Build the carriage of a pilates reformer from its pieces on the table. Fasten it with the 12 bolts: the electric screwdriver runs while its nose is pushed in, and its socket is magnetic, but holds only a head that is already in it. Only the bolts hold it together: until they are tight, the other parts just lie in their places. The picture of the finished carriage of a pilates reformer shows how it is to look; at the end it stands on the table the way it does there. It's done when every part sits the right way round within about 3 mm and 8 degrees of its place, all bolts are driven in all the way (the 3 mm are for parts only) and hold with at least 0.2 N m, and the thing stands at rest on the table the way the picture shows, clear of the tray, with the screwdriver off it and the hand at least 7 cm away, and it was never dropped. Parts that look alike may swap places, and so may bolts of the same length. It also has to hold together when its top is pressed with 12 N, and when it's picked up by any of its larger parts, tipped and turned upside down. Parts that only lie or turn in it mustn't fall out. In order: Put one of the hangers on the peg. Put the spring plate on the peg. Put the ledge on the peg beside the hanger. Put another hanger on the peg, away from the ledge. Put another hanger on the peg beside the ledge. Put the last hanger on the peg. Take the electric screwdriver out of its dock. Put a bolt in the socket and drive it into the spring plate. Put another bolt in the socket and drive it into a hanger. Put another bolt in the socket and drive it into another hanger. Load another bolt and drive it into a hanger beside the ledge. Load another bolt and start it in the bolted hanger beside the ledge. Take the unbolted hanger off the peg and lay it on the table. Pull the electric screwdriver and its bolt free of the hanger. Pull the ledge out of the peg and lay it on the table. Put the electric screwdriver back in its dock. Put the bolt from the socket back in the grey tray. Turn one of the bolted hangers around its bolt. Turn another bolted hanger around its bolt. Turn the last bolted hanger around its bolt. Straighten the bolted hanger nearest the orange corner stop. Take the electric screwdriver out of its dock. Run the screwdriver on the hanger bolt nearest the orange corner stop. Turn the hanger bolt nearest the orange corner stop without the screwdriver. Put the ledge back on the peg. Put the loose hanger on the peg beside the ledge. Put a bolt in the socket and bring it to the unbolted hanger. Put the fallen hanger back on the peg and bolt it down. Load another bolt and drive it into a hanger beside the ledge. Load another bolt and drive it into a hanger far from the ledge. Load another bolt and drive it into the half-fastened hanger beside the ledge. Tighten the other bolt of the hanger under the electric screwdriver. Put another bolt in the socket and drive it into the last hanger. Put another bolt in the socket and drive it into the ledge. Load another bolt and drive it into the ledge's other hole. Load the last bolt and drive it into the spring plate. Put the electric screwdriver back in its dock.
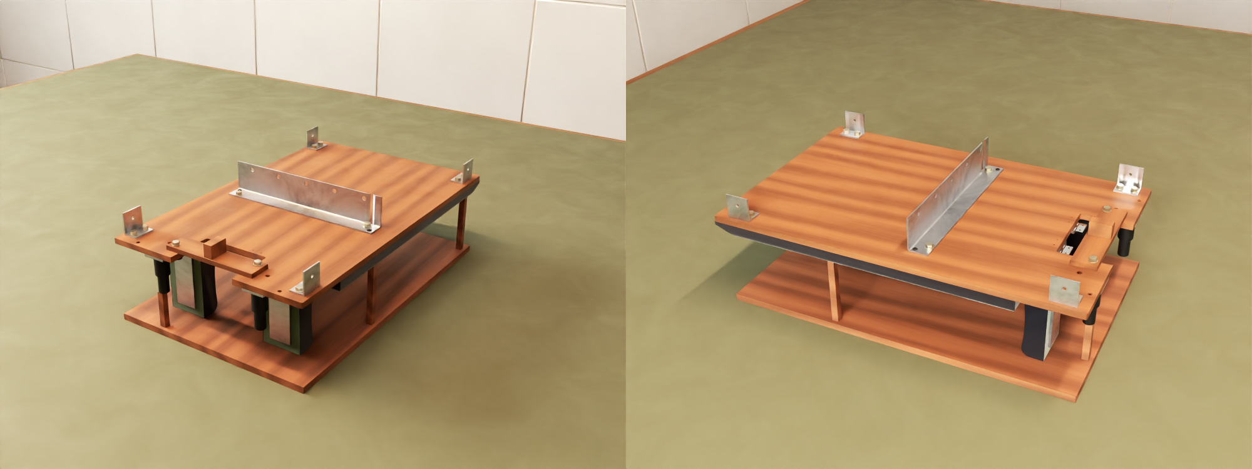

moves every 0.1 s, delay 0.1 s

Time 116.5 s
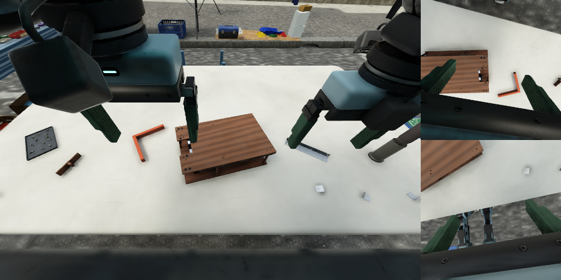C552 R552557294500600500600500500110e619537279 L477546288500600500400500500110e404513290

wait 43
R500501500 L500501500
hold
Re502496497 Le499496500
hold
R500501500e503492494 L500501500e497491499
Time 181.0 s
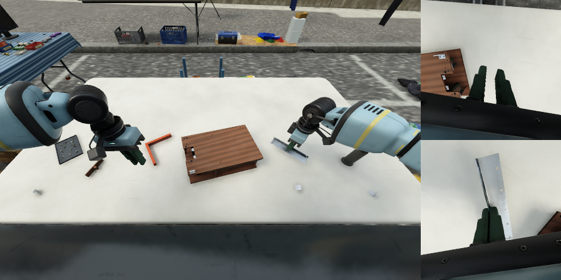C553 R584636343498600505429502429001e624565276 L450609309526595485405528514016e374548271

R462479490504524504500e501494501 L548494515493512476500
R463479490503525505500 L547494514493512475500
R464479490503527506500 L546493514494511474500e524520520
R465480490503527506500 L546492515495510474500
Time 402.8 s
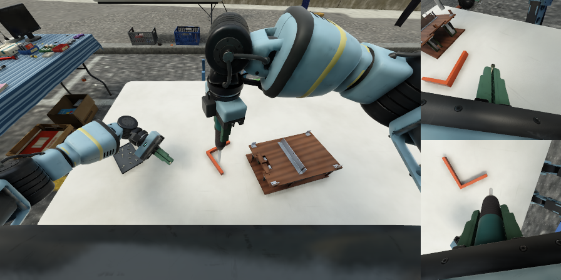C551 R504578322500600500539500408033e575535309 L467629329580538453440545434002e396581289

R461502504501491501500 L532491493469491502500e517515501
R471506503501494501500 L532495491471493502500
R484507502 L529496490478495502500e513518496
R494505501 L524497491486497501500
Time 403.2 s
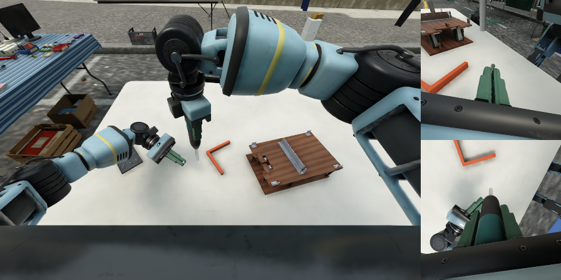C551 R490579317500600501550500413033e565534303 L482625319584519450448508415002e405587282

R500504500 L516500493493498500500
R501502500 L509501496
L504501498
R500499500 L502501499
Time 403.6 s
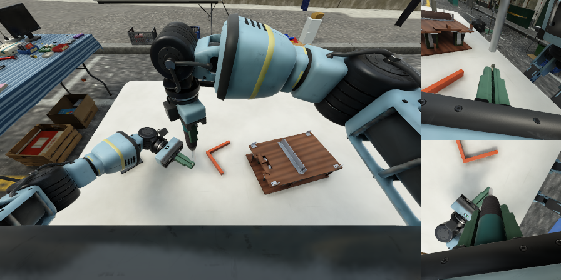C551 R490581318500600501550501413033e565535303 L488625317586515450450500414002e406589281

L501500499
hold
hold
hold
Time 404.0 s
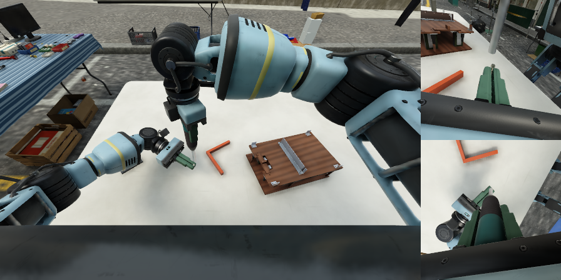C551 R490581318500600501550501413033e565535303 L489625316586515450450500414002e406589281

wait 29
R498500498
R497502497
R496506497
R497509497
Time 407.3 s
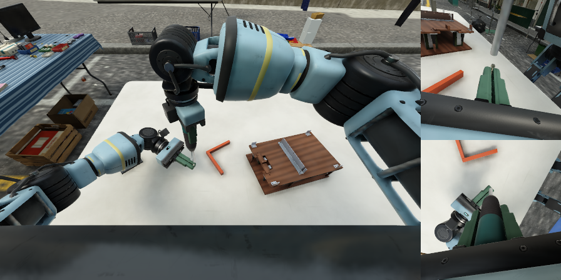C551 R489582317500600501550501413033e564536303 L489625316586515450450501414002e406589281

R498508498
R499505500
R500503500
R501502500
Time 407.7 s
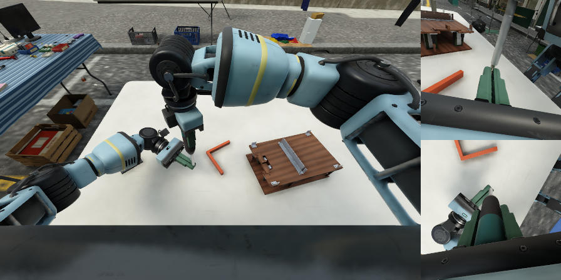C551 R488585316500600501550501413033e564537304 L489625316586515450450500414002e406589281

R501503500
R500505500
R500508500
R500508500
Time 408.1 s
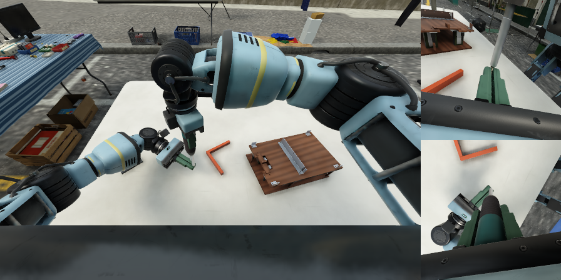C551 R488587316500600500550501413033e564538304 L488626316585516450450500414003e406589281

R500506500 L501497500500500499505
hold
L501497500498501497500
R499502499 L501498500497501495500
